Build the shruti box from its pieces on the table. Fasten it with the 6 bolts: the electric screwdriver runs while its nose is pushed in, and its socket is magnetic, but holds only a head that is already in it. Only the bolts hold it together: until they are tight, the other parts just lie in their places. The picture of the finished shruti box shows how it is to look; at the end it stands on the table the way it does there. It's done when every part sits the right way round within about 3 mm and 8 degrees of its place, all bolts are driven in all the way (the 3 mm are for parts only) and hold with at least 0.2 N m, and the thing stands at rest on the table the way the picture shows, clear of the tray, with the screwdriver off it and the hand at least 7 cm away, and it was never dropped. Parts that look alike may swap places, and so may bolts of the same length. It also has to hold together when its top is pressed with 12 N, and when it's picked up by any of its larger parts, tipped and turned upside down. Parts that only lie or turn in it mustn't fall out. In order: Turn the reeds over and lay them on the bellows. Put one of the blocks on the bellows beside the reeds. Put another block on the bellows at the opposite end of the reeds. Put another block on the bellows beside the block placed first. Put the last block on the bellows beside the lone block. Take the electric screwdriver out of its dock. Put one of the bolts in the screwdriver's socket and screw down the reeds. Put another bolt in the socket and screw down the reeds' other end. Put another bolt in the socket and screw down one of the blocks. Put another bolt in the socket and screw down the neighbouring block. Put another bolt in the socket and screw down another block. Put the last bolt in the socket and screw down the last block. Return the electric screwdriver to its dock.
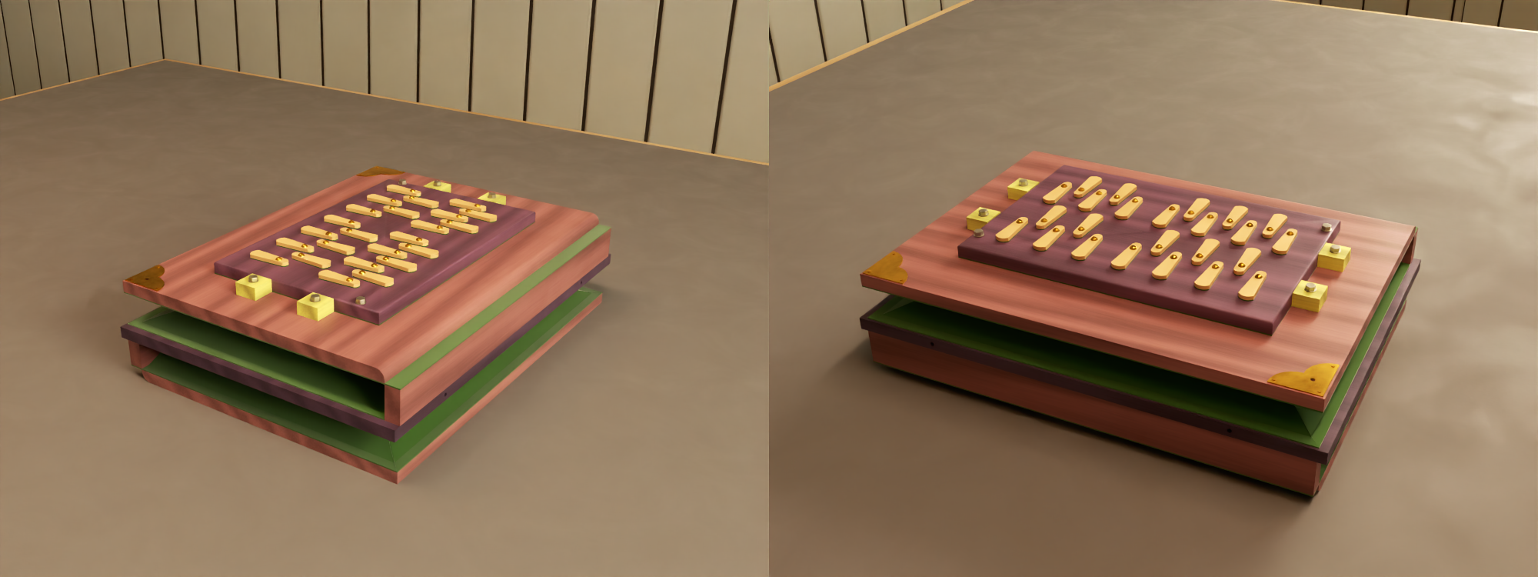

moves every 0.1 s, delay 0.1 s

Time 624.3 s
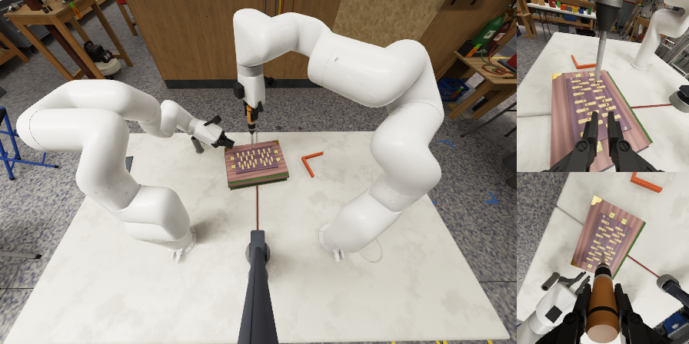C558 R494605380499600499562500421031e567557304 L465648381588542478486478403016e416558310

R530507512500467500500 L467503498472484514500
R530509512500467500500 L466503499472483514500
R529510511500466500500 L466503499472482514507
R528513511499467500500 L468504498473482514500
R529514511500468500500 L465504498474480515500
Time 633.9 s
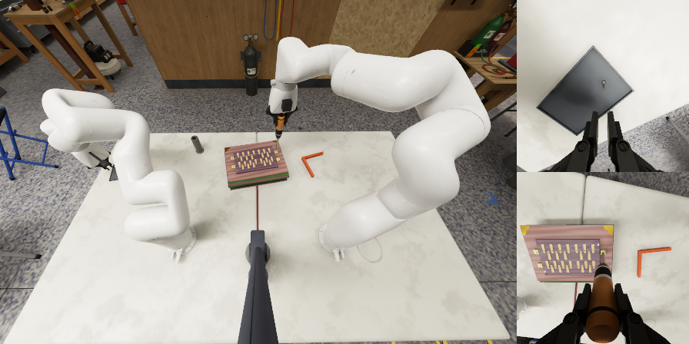C558 R522623391500600499598501519031e574554298 L305681372500600500447500415012e399581339

hold
R498499500
hold
R499499499
R501498499
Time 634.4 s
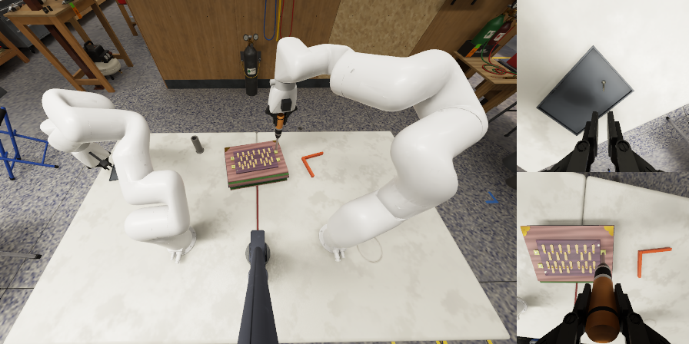C558 R522624391500600498598500519031e574555299 L305681372500600500447500415012e399581339

R501499500
hold
hold
hold
hold
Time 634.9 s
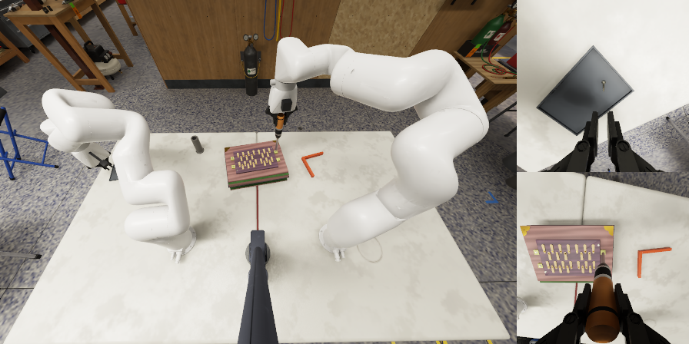C558 R522624391500600498598501519031e574554299 L305681372500600500447500415012e399581339

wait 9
R500500500
R500501500
R500502500
R500502500
R499502499
R499501499
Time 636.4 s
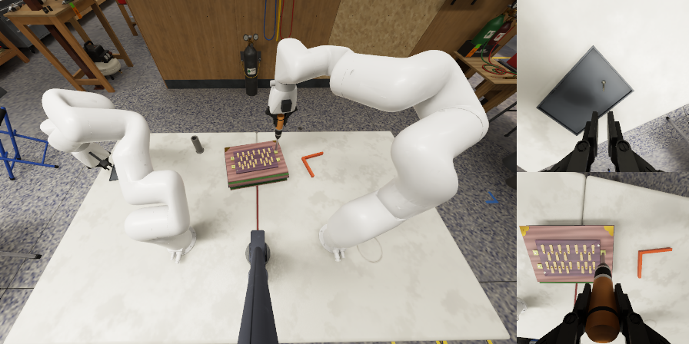C558 R522624391500600498598500519031e574554299 L305681372500600500447500415012e399581339

R499501499
R499501500
R499502499
hold
R500499500
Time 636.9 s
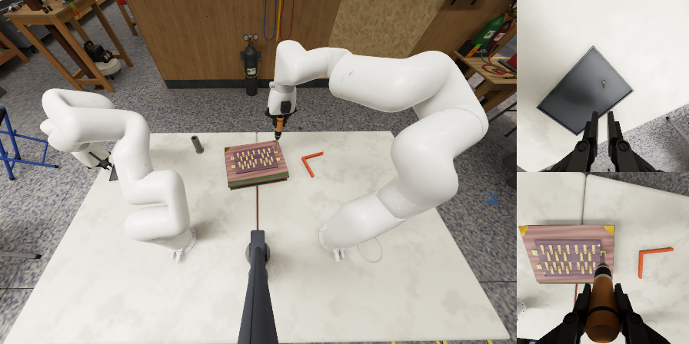C558 R522626391500600498598500519031e574554299 L305681372500600500447500415012e399581339

hold
hold
hold
hold
hold
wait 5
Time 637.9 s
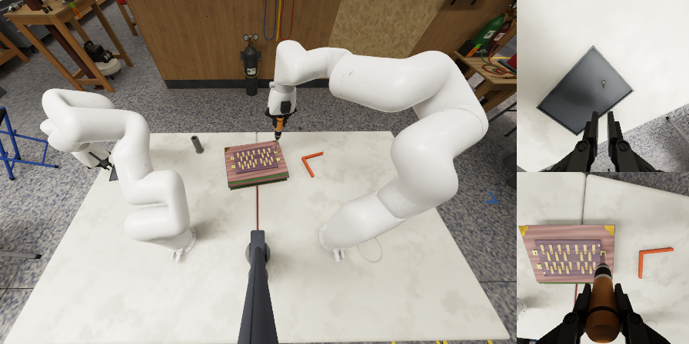C558 R522626391500600498598500519031e574554299 L305681372500600500447500415012e399581339

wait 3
R500500500
R500503499
R500505499
R500507499
R500507499
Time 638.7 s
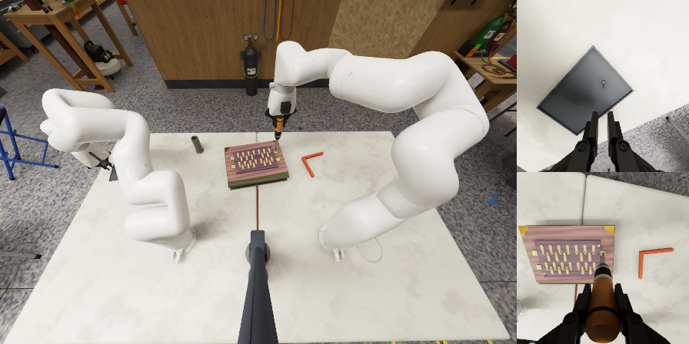C558 R522626391500600499598500519031e574554299 L305681372500600500447500415012e399581339

hold
R501506498
hold
R501507499
hold
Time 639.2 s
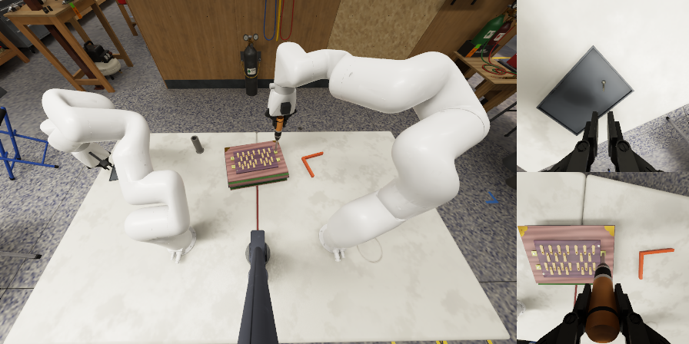C558 R522626391500600499598500519031e574554298 L305681372500600500447500415012e399581340

hold
hold
R501507498
hold
hold
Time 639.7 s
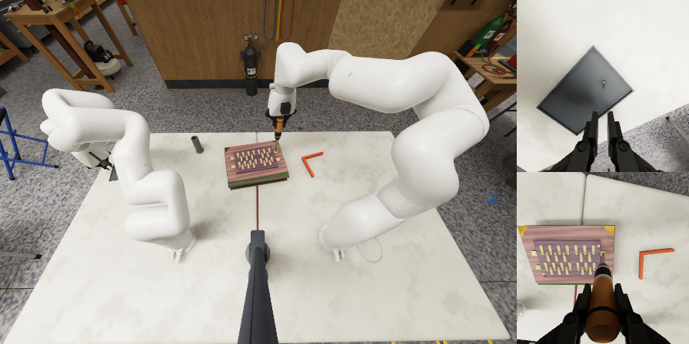C558 R522627391500600499598501519031e574554298 L305681372500600500447500415012e399581339

R500507499
hold
hold
hold
hold
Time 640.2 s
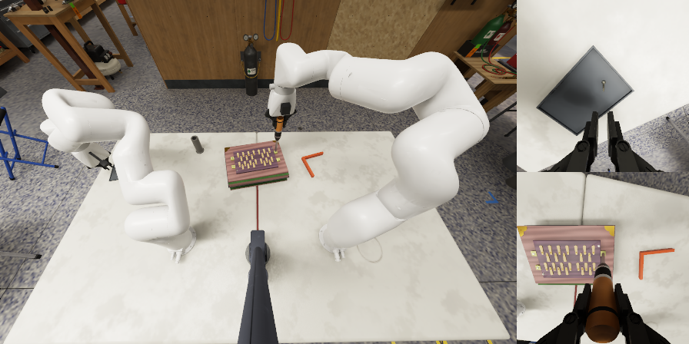C558 R522627391500600499598500519031e574554299 L305681372500600500447500415012e399581339

hold
hold
hold
hold
R501507499
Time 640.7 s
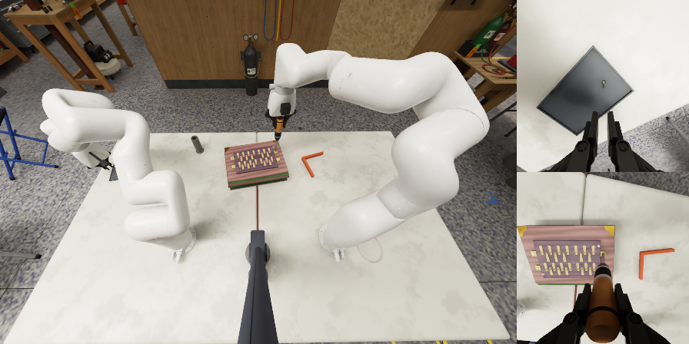C558 R522627391500600499598500519031e574554298 L305681372500600500447500415012e399581339

hold
R501507498
hold
R501507498
hold
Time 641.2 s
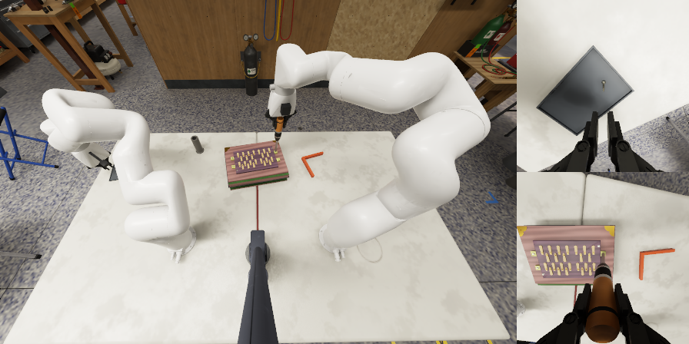C558 R522627390499600499598501519031e574554298 L305681372500600500447500415012e399581340

hold
hold
R501507499
hold
R501507499
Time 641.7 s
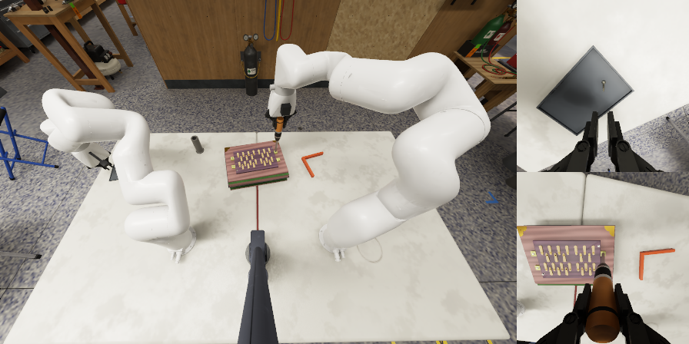C558 R522627390499600499598501519031e574554298 L305681372500600500447500415012e399581339

R501507498
hold
R501507498
hold
R501508499
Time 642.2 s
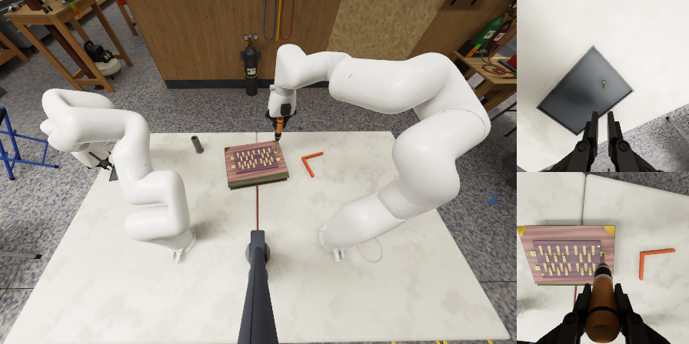C558 R522628390499600499598501519031e574554298 L305681372500600500447500415012e399581339

hold
hold
hold
hold
hold
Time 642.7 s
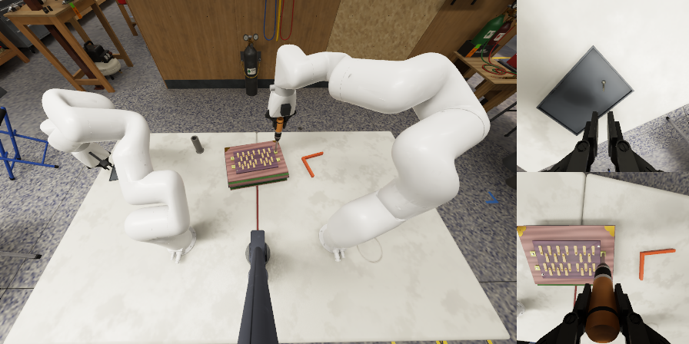C558 R522628391499600499598501519031e574554298 L305681372500600500447500415012e399581339

hold
R501507498
hold
hold
hold
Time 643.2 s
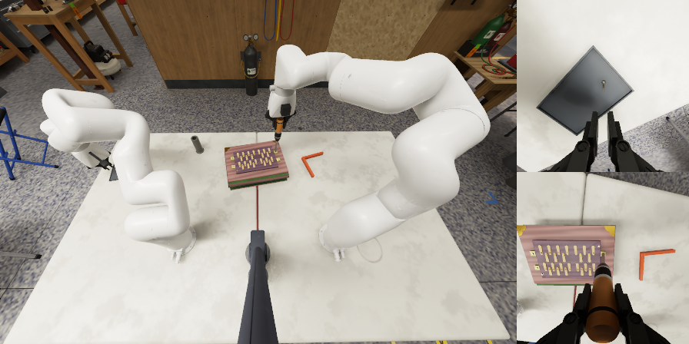C558 R522628390500600499598501520031e574554298 L305681372500600500447500415012e399581340

hold
hold
hold
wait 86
R501504499 L503504498
R501500499 L507508496
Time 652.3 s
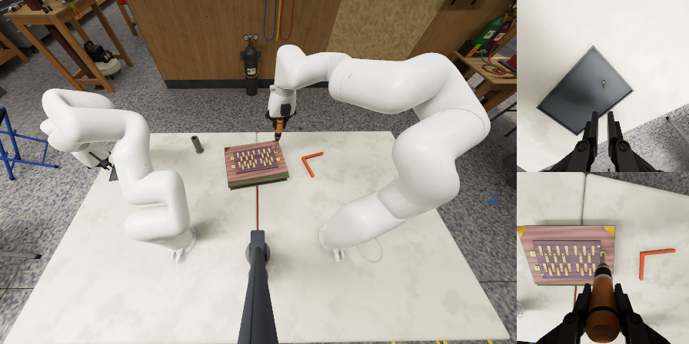C558 R522628390499600499598501519031e574554298 L305681372500600500447500415012e399581339

R501495499 L511513494500501500500
R501491498 L512514493
R497480497 L509514492
R491470495 L504509497
R483466490 L502506500
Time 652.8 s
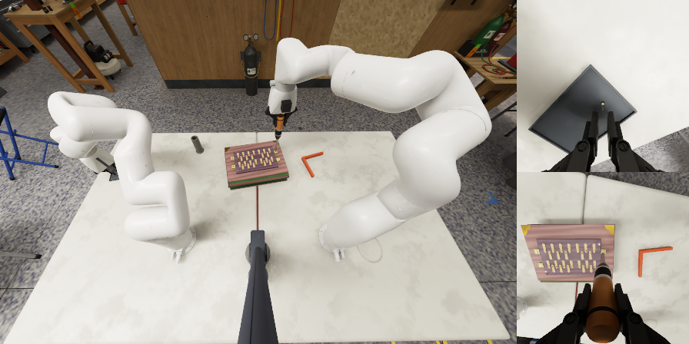C558 R521622390500600499598501519031e574554298 L309687368500600500447500415012e401580339

R476463486 L501506499
R471463483 L500505499
R468465482 L500505500
R468471482
R470475482
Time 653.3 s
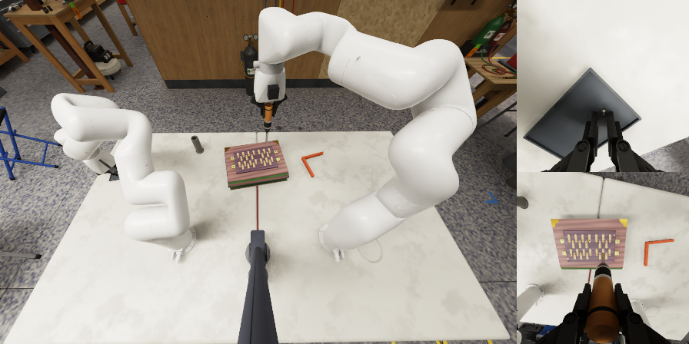C558 R507603381500600499598500519031e572555299 L310690368500600500447500415012e401582340

R475481485
R483487490 L500500500
R492494496
R497498498500500500500
hold
